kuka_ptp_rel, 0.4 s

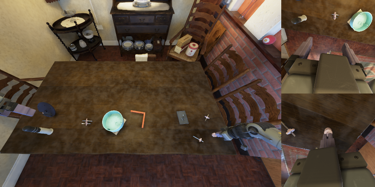R joints 89 87 -134 91 -45 -1 64, 285 -596 57, 1 0 -100, 50 -87 0, 3. L joints 7 128 -8 114 -75 34 113, 339 512 455, 0 0 -100, 0 -100 0, 94. Torso joints 724. Base. Head 0 62. Camera 224 0 838, 47 0 -88, 0 -100 0

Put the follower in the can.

R: PTP_REL {A1 2.55, A2 3.51, A3 3.16, A4 2.73, A5 -5.77, A6 -1.56, A7 -1.31}
R: GRIP(0.1)
